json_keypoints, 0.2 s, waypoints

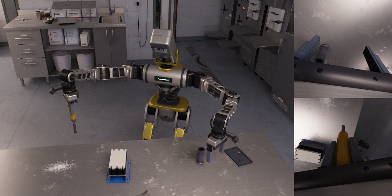R 585 -390 1066, 0 -2 -100, -68 -74 2, 28. L 551 390 928, 1 0 -100, 88 -48 1, 100. Base. Camera 1683 386 1864, -83 -26 -49, -30 95 0
{"right": {"points": [584.6, -387.6, 1185.9, 601.0, -372.8, 1065.6, 568.8, -408.0, 1066.3]}, "left": {"points": [550.5, 390.3, 1048.4, 604.1, 361.4, 928.8, 498.5, 418.7, 928.0]}, "base": [0.0, 0.0, 0.000]}

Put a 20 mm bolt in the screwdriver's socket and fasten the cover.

{"right": {"points": [584.4, -387.5, 1189.9, 592.8, -383.4, 1069.9, 579.3, -398.1, 1070.1]}, "left": {"points": [548.5, 390.8, 1050.2, 602.3, 362.2, 930.4, 496.0, 419.5, 929.9]}, "base": [-0.1, 0.0, 0.124]}
